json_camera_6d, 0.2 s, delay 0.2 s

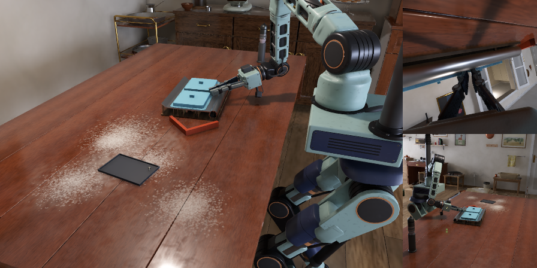R 54 -175 1325, -93 36 -5, 23 48 -85, 10. Base. Camera 554, 0 -87 -49
{"arm": {"position": [0.054, -0.175, 1.325], "rotation": [0.285, 0.798, 0.530, 0.229, 0.481, -0.846], "gripper": 0.010}, "base": [0.000, 0.000, 0.000]}

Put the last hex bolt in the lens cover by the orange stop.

{"arm": {"position": [0.051, -0.190, 1.302], "rotation": [0.279, 0.771, 0.572, 0.288, 0.501, -0.816], "gripper": 0.010}, "base": [0.000, 0.000, 0.000]}
